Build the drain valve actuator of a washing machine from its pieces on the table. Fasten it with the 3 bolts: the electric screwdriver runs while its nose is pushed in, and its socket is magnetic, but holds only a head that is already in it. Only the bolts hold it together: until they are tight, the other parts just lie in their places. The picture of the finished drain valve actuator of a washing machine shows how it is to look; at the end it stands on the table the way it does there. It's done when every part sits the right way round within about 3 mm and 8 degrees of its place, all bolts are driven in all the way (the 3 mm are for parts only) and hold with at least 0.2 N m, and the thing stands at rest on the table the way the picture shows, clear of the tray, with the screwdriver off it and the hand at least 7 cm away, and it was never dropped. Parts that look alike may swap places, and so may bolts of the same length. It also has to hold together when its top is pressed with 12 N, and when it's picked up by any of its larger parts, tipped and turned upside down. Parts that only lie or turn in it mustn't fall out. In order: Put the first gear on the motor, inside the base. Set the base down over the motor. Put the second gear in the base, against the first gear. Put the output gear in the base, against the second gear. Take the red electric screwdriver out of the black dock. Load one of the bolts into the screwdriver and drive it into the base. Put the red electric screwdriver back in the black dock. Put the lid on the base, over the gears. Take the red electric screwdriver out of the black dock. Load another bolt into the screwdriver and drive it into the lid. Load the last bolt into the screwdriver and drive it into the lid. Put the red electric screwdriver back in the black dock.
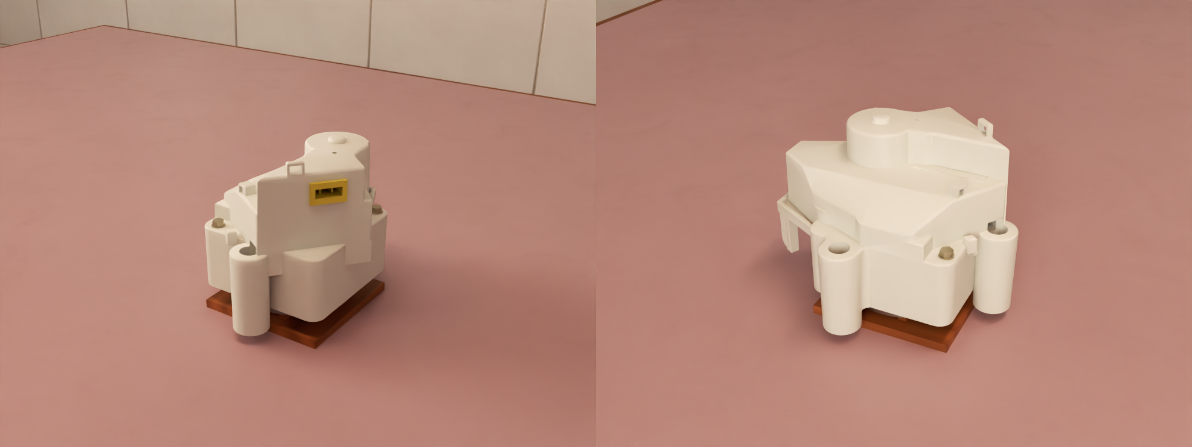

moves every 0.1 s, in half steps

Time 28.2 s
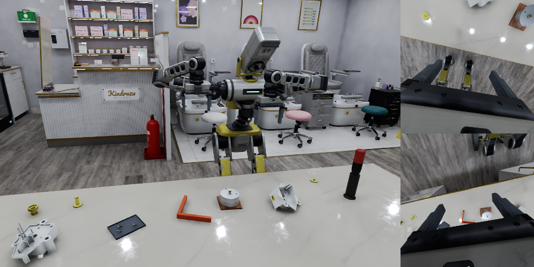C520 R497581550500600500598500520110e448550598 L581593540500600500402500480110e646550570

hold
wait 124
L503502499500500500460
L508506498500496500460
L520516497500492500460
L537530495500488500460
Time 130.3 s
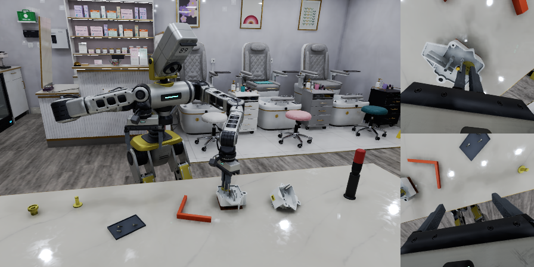C520 R448601481499600500401499487109e378563480 L529645484500600500449500586009e544578554

hold
L500502500500500500500
L500502500500506500500
L500502500500510500500
L500504500500512500500
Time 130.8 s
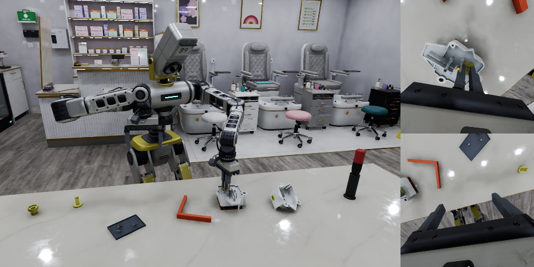C520 R448601481499600500401499487109e378563480 L529646484500600499452501588009e544578554

L500504500500512500500
hold
L500504500500500500500
L500506500500494500500
L500506500500492500500
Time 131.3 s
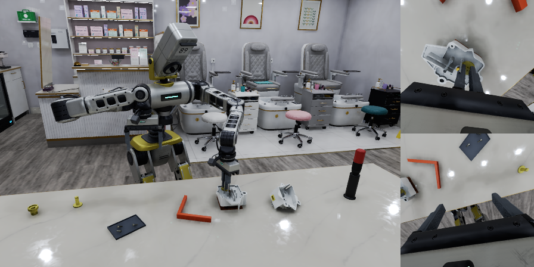C520 R448601481500600500401499487109e378563480 L529646484501600499453501588009e544578554

hold
L501506503502498501500
hold
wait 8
L502502501
L502496501502502501500
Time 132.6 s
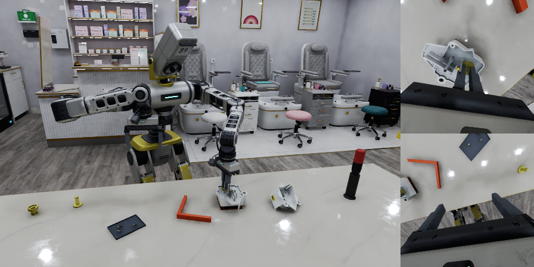C520 R448602481500600500401499487109e378563480 L529645484500600500452500588009e544578554

L502492501
hold
hold
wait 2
L500500500500498500500
hold
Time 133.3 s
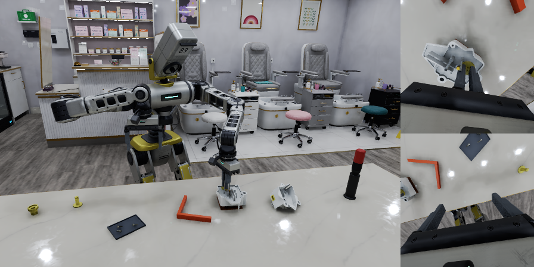C520 R448601481500600500401499487109e378563480 L529645484500600500452500588009e544577554

hold
hold
L500502500
L500504500
L500508500500498500500
L500506500500494500500
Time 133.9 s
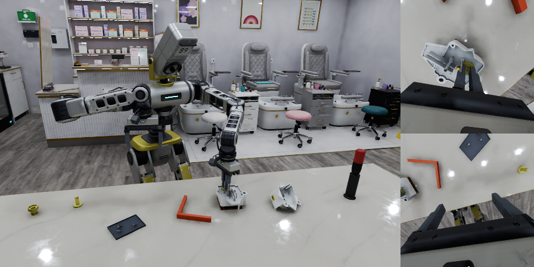C520 R448601481499600500401499487109e378563480 L529645484500600500450500587009e544578554

L500504500500490500500
hold
L499502502500500500500
L499504502500506500500
L500504500500510500500
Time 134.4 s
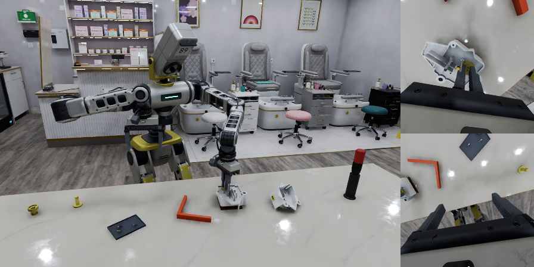C520 R448601481500600500401499487109e378563480 L529645484500600499450501586009e544578554

L500504500500512500500
L500504500500512500500
L500504500500508500500
L499506502
L500506500502496501500
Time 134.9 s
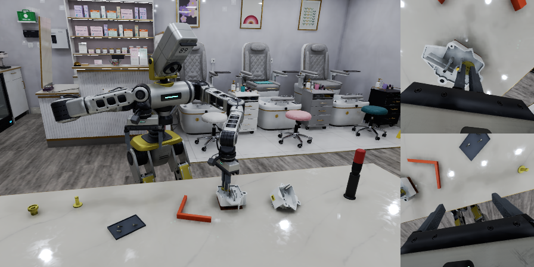C520 R448601481500600500401499487109e378563480 L529646484500600499455501589009e544578554

L500508500502492501500
hold
L499508502500496500500
hold
L499508502502500501500
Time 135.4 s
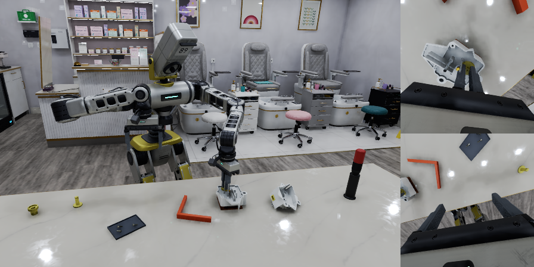C520 R448601481500600500401499487109e378563480 L529646484501600499451501587009e544578554

hold
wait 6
L499504502
L500492500
L502478501502502501500
L500468500
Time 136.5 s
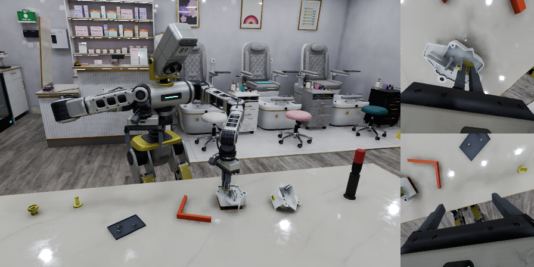C520 R448602481499600500401499487109e378563480 L529643484500600500452500588009e544577554

L500472500500502500500
L500484500
L500496500500504500500
L500502500500514500500
L500502500500528500500
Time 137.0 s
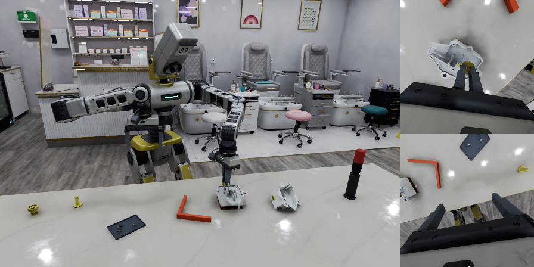C520 R448601481499600500401499487109e378563480 L529640484500600500457500590009e545575554

L500500500500546500500
L500500500500560500500
L501500498500568500500
L501500498500568500500
L498500499500568500500
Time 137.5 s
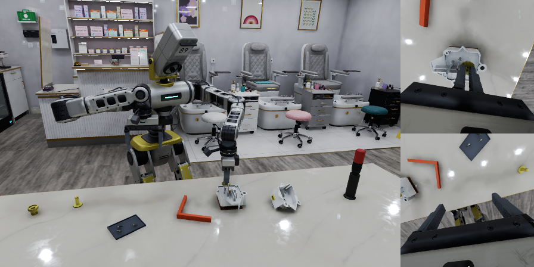C520 R448601481499600500401499487109e378563480 L529640484500600500510500599009e545575554

L498500499500570500500
L500500500500570500500
L500500500500568500500
L500500500500568500500
L500500500500568500500
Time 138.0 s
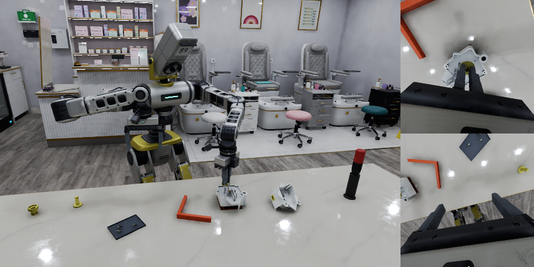C520 R448601481499600500401499487109e378563480 L529640484500600500569500573009e544575554

L500500500500568500500
L500500500500570500500
L500500500500570500500
L500500500500568500500
L500500500500568500500
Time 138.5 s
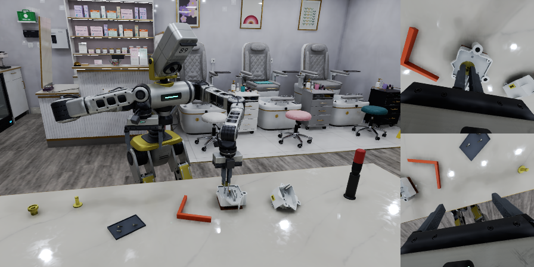C520 R448601481499600500401499487109e378563480 L529640484500600500599500516009e544575554

L500500500500568500500
L500500500500570500500
L500500500499570502500
L500500500499568502500
L500500500500568500500
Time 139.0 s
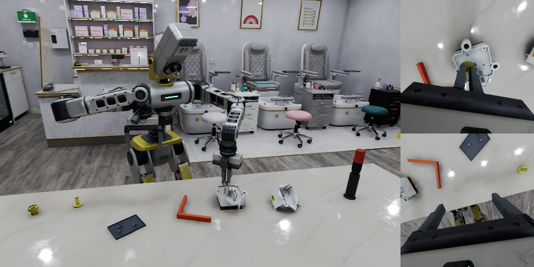C520 R448601481499600500401499487109e378563480 L529640484499600500588500453009e545575554

L498500499500568500500
L498500499500568500500
L500500500500570500500
L500502500500570500500
L500500500500568500500
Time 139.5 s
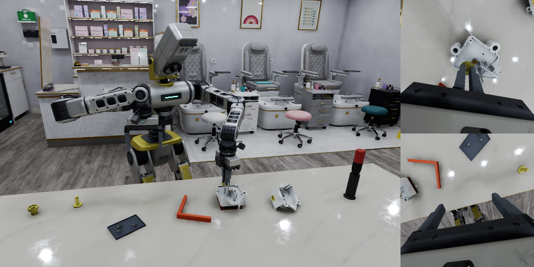C520 R448601481499600500401499487109e378563480 L529640484500600500541500409009e544575554

L500500500500568500500
L502500501500570500500
L501500503500570500500
L499500502500568500500
L500500500500568500500
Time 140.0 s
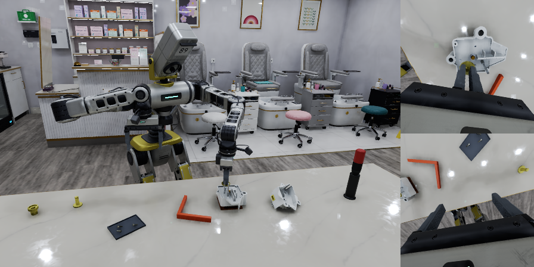C520 R448601481499600500401499487109e378563480 L529640484500600500477500403009e545575554

L500500500500568500500
L500500500500568500500
L500500500500570500500
L500500500500566500500
L500500500500556500500
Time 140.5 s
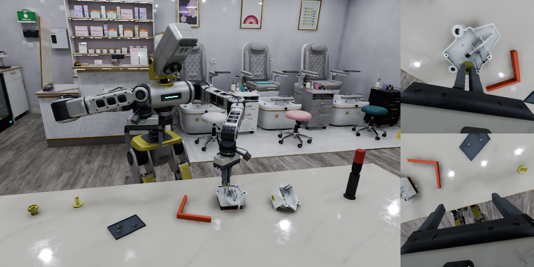C520 R448602481499600500401499487109e378563480 L529640484500600500423500436009e545575554

L500502500500542500500
L500512500500522500500
L500520500
L500518500
L500514500
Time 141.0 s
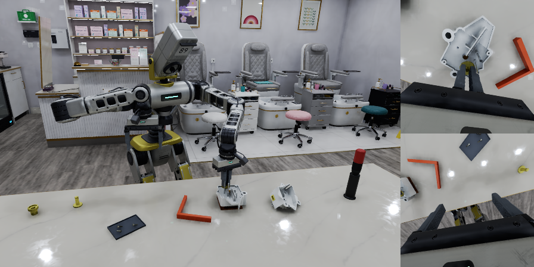C520 R448602481499600500401499487109e378563480 L529643484500600500412500453009e544576554

L500512500
L500508500
L500504500
hold
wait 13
L499502502
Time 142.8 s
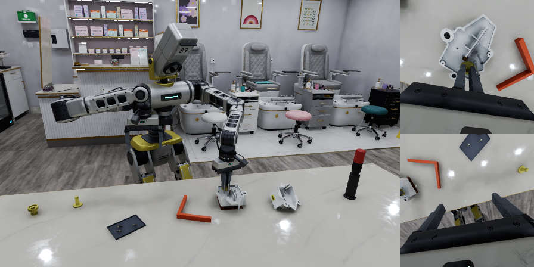C520 R448602481499600500401499487109e378563480 L529645484500600500412500452009e544577554

L499506502
L500508500500498500500
hold
L500504500
L500504500500504500500
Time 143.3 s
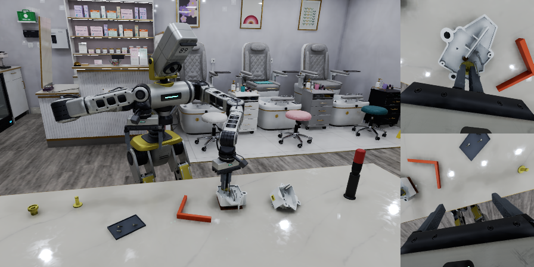C520 R448601481500600500401499487109e378563480 L529645484500600500413500451009e544578554

L500504500500508500500
L500506500500504500500
L500504500500498500500
L500502500500496500500
hold
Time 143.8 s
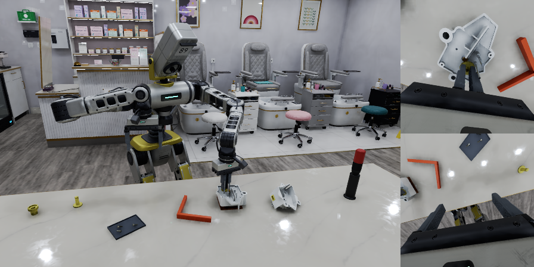C520 R448602481499600500401499487109e378563480 L529647484500600500412500453009e544578554

hold
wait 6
L502498501
L502496501
hold
L502498501500500500514
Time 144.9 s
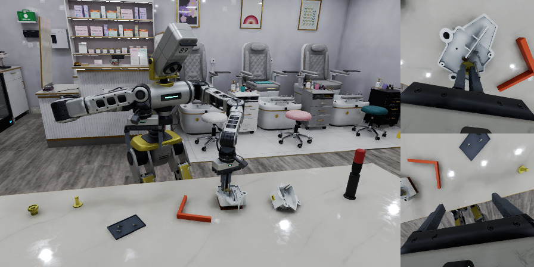C520 R448602481499600500401499487109e378563480 L529646484500600500412500453009e544578554

L502500501500500500507
hold
hold
L500498500
L500490500
L501476498
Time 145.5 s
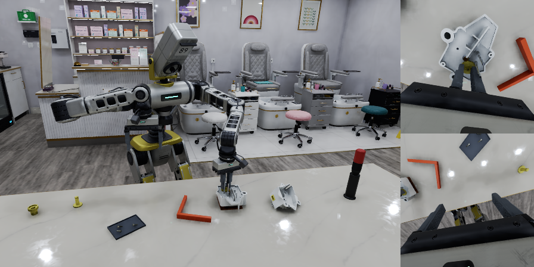C520 R448602481499600500401499487109e378563480 L529645484500600500412500453016e544578554

L498454499
L497438501
L500444500
L500464500
L500482500
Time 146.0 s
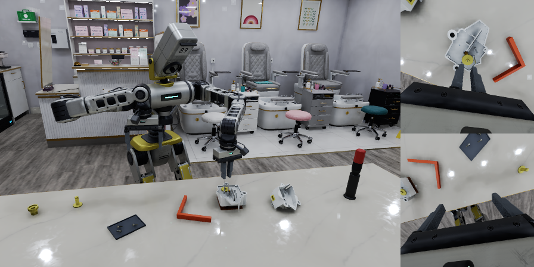C520 R448602481499600500401499487109e378563480 L529633484500600500412500453016e546571554

L500494500
hold
hold
hold
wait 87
L502498508
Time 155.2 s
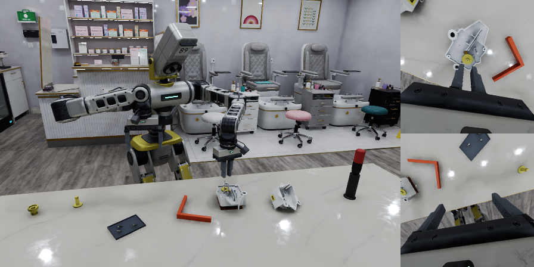C520 R448602481499600500401499487109e378563480 L529632484500600500412500453016e546571554

L507496522
L515494544
L520492565
L526490582
L530488593502502501500
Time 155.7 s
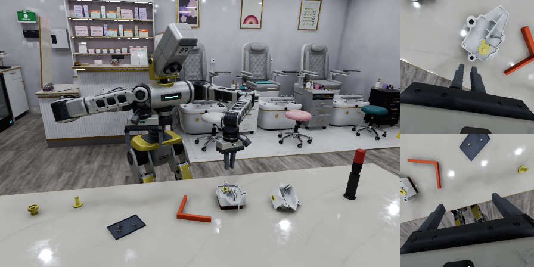C520 R448602481500600500401500487109e378563480 L533630498500600499412500453016e558569566

L533486599
L533486599
L533486599500502500500
L532486601
L532488601
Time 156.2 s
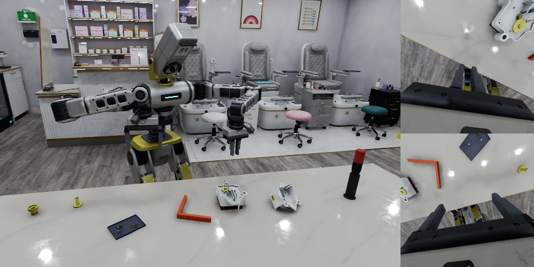C520 R448602481500600500401500487109e378563480 L543626528500600499411499454016e572567591

L530488600503502499500
L532488601
L533486599502502501500
L531488591
L526490579
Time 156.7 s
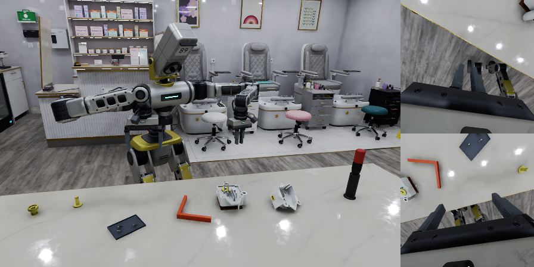C520 R448601481500600500401500487109e378563480 L551623552500600499410500456016e575566620

L518494560
L512496538
L507498517
hold
hold
L500500500
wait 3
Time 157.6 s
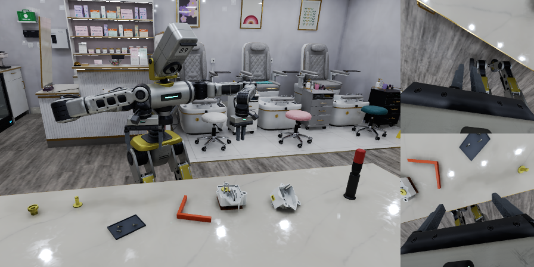C520 R448601481499600500401499487109e378563480 L553622561500600500410500456016e573567630

R497500501 L499500497500502500500 B495500494
R487500500500504500500 L497500489500504500500 B485500482
R470500502501508498500 L488498476500508500500 B473501466
R454500505501510498500 L483498464500510500500e507490454 B462502452
R452500506500512500500 L481498458500512500500 B453502442
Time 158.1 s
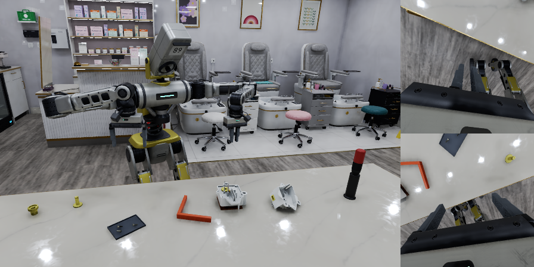C520 R426602491500600500400500501109e356564500 L542622555500600500405500469016e571566621

R458498507500510500500 L480498462498512499500 B446503435
R464498508500508500500 L479500471498508499500 B443504430
R477498508500506500500 L487500482498506499500 B443504429
R491500504 L493500492 B446503432
R503500499 L502500501500500500500 B451503439
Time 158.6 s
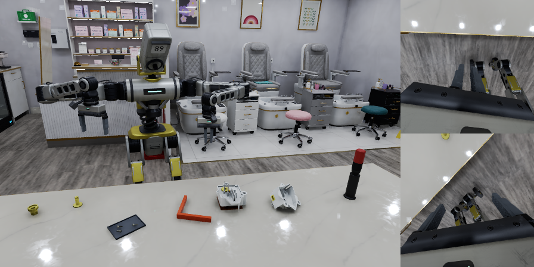C520 R379601530500600500406500533109e316564561 L509622552500600500400500502016e557565606

R514500494499498502500 L511500508500496500500 B459502449
R527500487499494502500 L523502517500492500500 B469501461
R535502480502490501500 L531502523500490500500 B481501475
R540502476502488501500 L535502528502490501500 B493501489
R537500477500490500500 L532502526501490503500 B506500491
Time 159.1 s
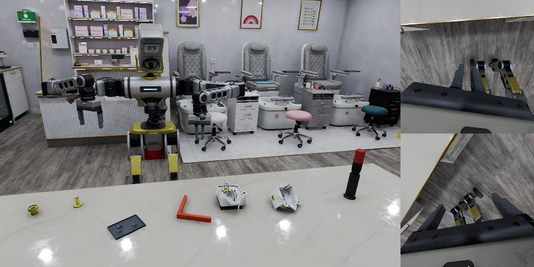C520 R371601548500600500408500539109e310564582 L502622562500600500400500508016e554566612

L516502513 B520499479
R490502502500502500500 L493500492501502498500 B532499463
R473504513500508500500 L476500473501508498500 B542498449
R470502522500510500500 L470500471500512500500 B550497439
R472500523500510500500 L471500478500510500500 B555496433
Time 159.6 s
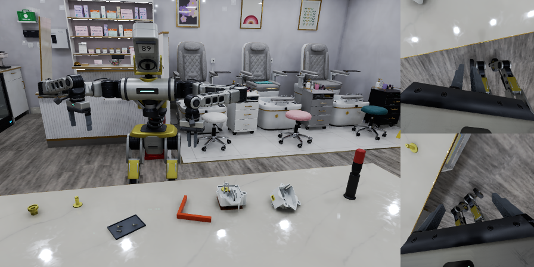C520 R360602541500600500414500552109e303564585 L492622537500600499402500522016e549566573

R479500518501508498500 L477502483500508500500 B557496430
R489500512 L487502491 B556497432
R498500504 L496500498 B552497437
R506500494 L506498506500498500500 B545497446
R509500487502496501500 L515498510500496500500 B535498457
